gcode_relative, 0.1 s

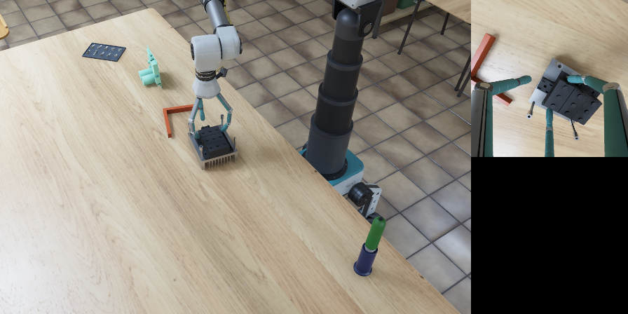R 528 -38 67, 0 0 -100, 18 98 0, 84, tips 0 -48 199, 42 24 199, -42 24 199. Base. Camera 1090 989 1141, -38 -58 -72, -84 54 1

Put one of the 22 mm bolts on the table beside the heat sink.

G91 G1 X-0.1 Y-2.2 Z11.5 A0.0 B0.0 C-0.7 S83.8
